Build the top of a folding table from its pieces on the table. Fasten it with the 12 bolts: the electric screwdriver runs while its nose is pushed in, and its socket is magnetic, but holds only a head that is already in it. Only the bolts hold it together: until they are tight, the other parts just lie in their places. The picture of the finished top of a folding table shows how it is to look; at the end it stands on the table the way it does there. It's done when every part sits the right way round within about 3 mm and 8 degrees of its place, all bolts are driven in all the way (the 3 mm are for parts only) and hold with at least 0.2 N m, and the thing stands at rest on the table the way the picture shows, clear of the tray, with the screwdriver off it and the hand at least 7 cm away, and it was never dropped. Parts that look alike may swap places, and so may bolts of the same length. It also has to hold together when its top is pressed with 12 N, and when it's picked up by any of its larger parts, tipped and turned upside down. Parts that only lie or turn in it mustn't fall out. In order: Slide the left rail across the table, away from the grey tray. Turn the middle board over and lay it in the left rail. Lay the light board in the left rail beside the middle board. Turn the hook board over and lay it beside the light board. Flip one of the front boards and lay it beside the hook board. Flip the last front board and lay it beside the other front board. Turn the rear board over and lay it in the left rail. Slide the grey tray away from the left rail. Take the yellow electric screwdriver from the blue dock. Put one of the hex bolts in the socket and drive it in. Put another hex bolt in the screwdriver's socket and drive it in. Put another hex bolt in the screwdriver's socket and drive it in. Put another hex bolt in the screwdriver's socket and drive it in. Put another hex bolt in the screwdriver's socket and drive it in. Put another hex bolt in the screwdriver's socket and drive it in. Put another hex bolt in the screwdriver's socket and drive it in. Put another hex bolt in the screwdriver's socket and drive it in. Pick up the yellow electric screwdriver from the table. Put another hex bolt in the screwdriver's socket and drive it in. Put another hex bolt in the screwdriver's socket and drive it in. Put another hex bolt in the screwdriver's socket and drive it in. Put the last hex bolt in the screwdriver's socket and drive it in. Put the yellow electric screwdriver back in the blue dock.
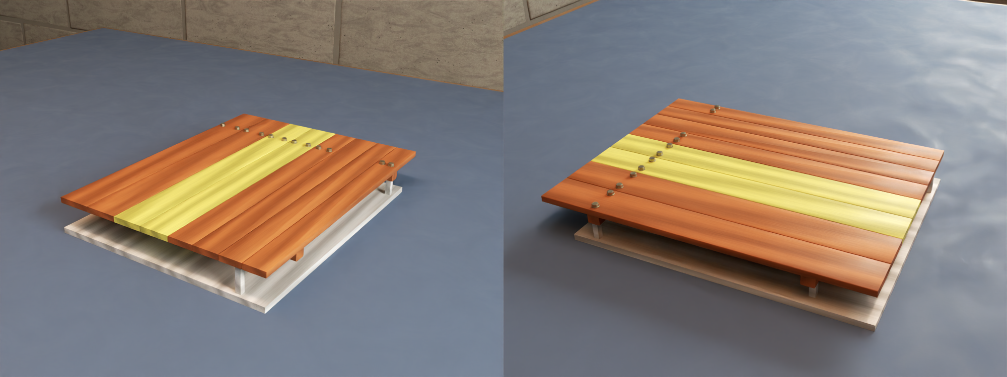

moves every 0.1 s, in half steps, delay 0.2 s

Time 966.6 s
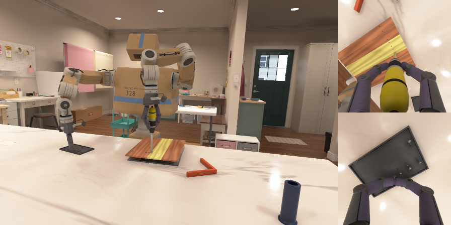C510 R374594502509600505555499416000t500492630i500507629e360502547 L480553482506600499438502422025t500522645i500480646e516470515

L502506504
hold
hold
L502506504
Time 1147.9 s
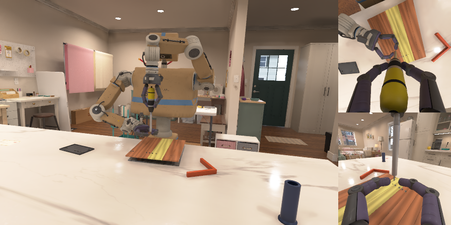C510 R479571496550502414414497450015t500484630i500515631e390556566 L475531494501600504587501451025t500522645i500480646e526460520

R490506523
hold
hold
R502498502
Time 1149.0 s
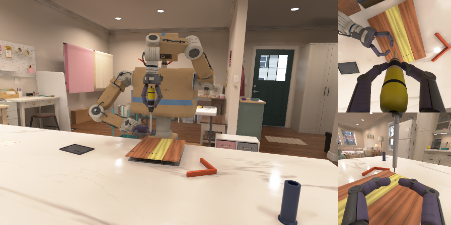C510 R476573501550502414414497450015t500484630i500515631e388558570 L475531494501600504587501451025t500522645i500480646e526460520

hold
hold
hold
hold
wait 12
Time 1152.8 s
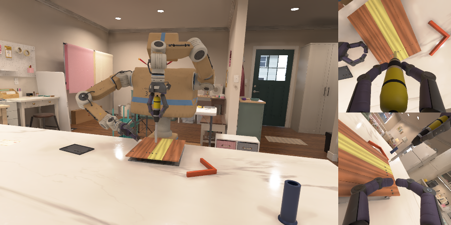C510 R458575501569510428466417456002t500490629i500509628e369537567 L483541480501600504580502440025t500522645i500480646e530463515

R446500502445464574500e465442519 L512504493
R446500502445460574500t500499501 L508500497
R446500502445460572500e479448516
R446498500445458572500
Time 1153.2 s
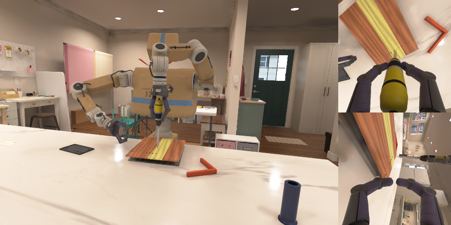C510 R445575500576524440524403493005t500489629i500511630e360523570 L485543476501600504578501437025t500522645i500480646e530466514

R446498500447454570500e487454509
R446500502449452568500
R446500502449450570500
R446498500451448568500e500454496
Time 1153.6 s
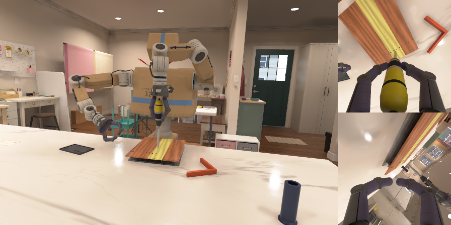C510 R434574499577541451562434543006t500488630i500511630e356512574 L485544476501600503578501437025t500522645i500480646e530466514

R446500502453444568500e502464496
R444500502455440568500
R444502502459440565500e507464485
R442500502461436565500
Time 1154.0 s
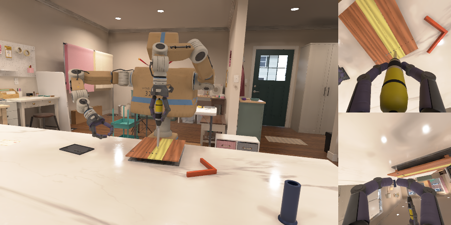C510 R422574500568562461556490582006t500488630i500511630e355503575 L485543476501600503578501437025t500522645i500480646e530465513

R440500502465432565500e513470481
R440498502471430562500 Le496496502
R440500504475428562500e518472471
R438500501479426562500
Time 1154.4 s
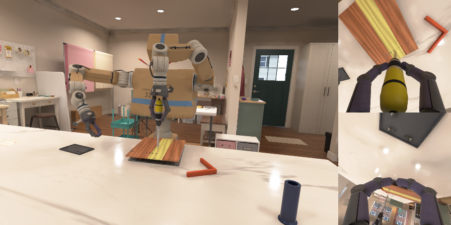C510 R410575501552580470506531595006t500488630i500511630e356496573 L485544476501600503578501437025t500522645i500480646e530466514

R438514505484424559500e525486462
R442518500490420557500e529494458
R446526502496418556500e534500449
R454532501502424552500e536506447
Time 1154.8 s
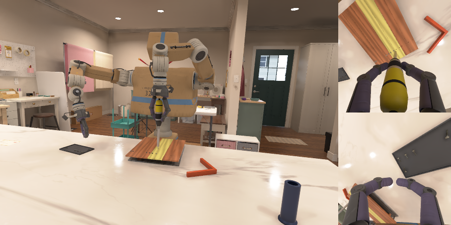C510 R397578503528594479442534574006t500488630i500511630e360490568 L485544476501600503578501437025t500522645i500480646e531465514

R466538501505432544500
R476538502507448534500e533518457
R486530501504464522500 Le494504500
R494520502503480512500e513518481
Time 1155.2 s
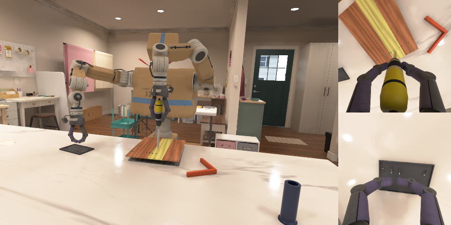C510 R386587505504599489406507533006t500488630i500511630e366491559 L485543476501600503578501437025t500521645i500480646e530465514

R500506500
hold
hold
hold
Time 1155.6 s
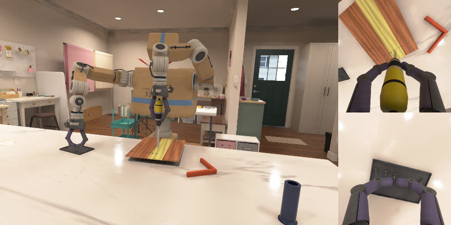C510 R384591505498600491402499520006t500488630i500511630e369494555 L485543476501600503578501437025t500522645i500480646e530465514

hold
hold
hold
hold
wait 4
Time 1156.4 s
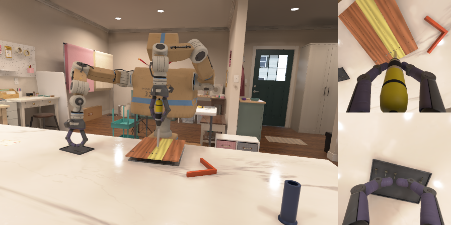C510 R384591505497600491402499521006t500488630i500511630e369494555 L485543476501600503578501437025t500522645i500480646e530465514

hold
hold
hold
hold
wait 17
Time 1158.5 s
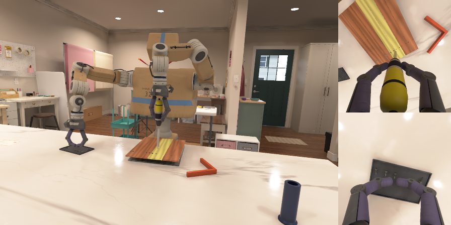C510 R384591505497600491402499521006t500488630i500511630e369494555 L485543476501600503578501437025t500522645i500480646e530465514

hold
hold
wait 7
R502502502500498502500
R502510504500496502500
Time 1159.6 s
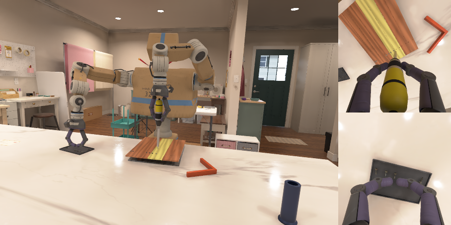C510 R384591505497600491402499521006t500488630i500511630e369494555 L485543476501600503578501437025t500522645i500480646e530465514

R502516504500496502500
R502516504500496500500
R502512504
R502510504
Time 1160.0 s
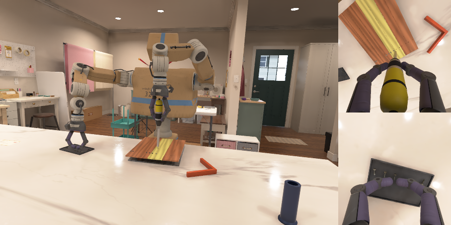C510 R384594505497600491402498518006t500488630i500511630e369495554 L485543476501600503578501437025t500522645i500480646e530465514

R502506502
hold
R502500502
Rt500501501i500499501
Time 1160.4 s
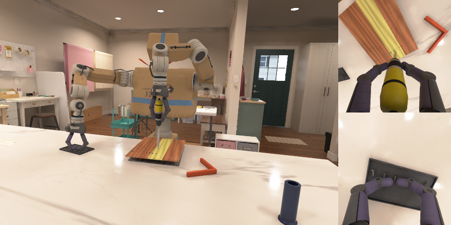C510 R384596506497600491402499518006t500489630i500511630e369497554 L485543476501600503578501437025t500522645i500480646e530465514

R502500502t500501500i500498499
R502502502t500503499i500495498
R502504502t500504498i500492496
R502504502i500494497
Rt500503499i500495498
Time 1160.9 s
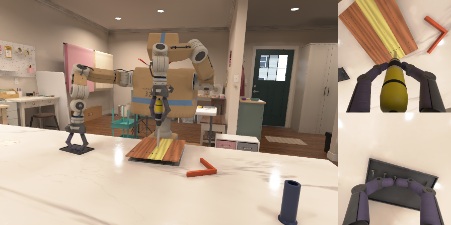C510 R384596505497600491402499518003t500490629i500510630e369497554 L485543476501600503578501437025t500522645i500480646e530465514

hold
hold
hold
hold
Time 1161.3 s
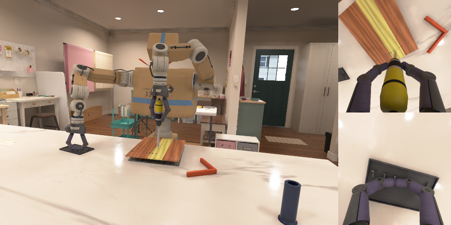C510 R384597505497600491402499518000t500492628i500507628e369497554 L485543476501600503578501437025t500522645i500480646e530465514

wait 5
Rt500502500
R502498504i500496499
R502494504i500497499
R502490504t500501500
R502484502t500502500
R502482502
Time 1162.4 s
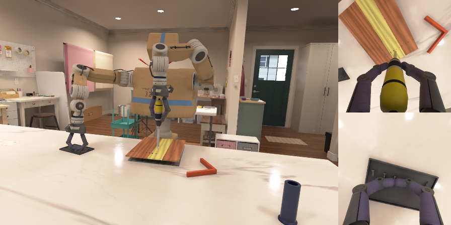C510 R384596506497600491402499518000t500492628i500506629e369497554 L485543476501600503578501437025t500522645i500480646e530465514

R502486502
Ri500496498
hold
hold
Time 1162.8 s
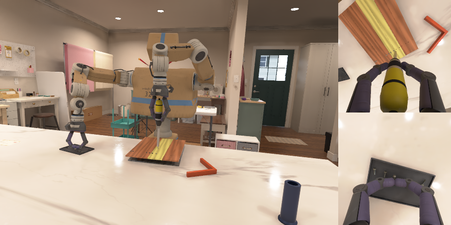C510 R384594506497600491402499518000t500493629i500507629e369495555 L485543476501600503578501437025t500522645i500480646e530465514

Rt500502499
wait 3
Ri500496498 Li500533483
hold
hold
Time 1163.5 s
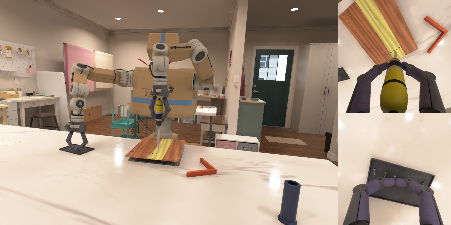C510 R384594506497600491402499518000t500493629i500506629e369495555 L485543476501600503578501437025t500522645i500480646e530465514

hold
hold
hold
hold
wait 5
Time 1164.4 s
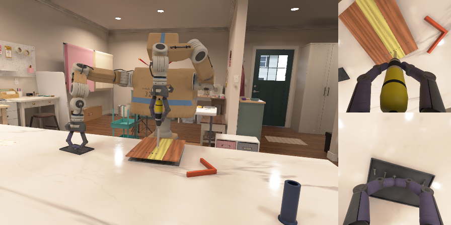C510 R384594506497600491402499518000t500492629i500506629e369495555 L485543476501600503578501437025t500521645i500480646e530465514

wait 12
Lt500477490
hold
hold
hold
hold
hold
hold
hold
hold
L504502504
L506508504
L510514503
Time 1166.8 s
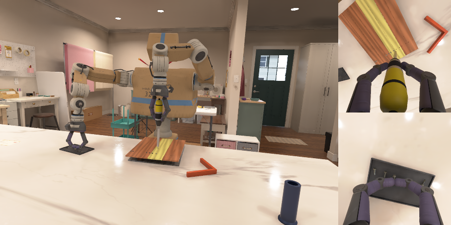C510 R384594506497600491402499518000t500492629i500506629e369495555 L485543476501600503578501437025t500521645i500480646e530465514

L510518503
L510516503
L506508502
L504504502
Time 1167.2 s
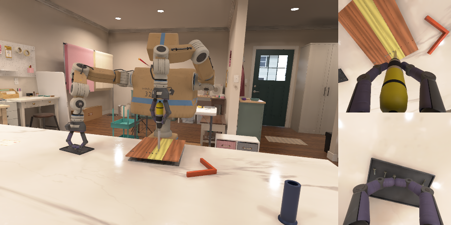C510 R384594506497600491402499518000t500492629i500506629e369495555 L486547476501600503578501437025t500521645i500480646e532467512

hold
hold
L504498504
hold
